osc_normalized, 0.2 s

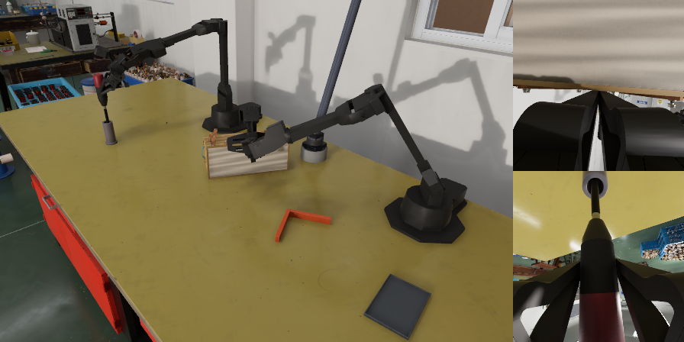R 530 -627 217, 65 -37 -66, 49 87 -1, 35. L 274 -67 135, -53 -79 -31, 84 -55 -1, 0. Camera 1002 781 664, -58 -64 -50, -74 67 1

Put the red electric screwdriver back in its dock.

[0.005, 0.006, -0.055, 0.000, 0.005, 0.011, 0.23, 0.000, 0.000, 0.000, 0.000, 0.000, 0.000, 1.00]
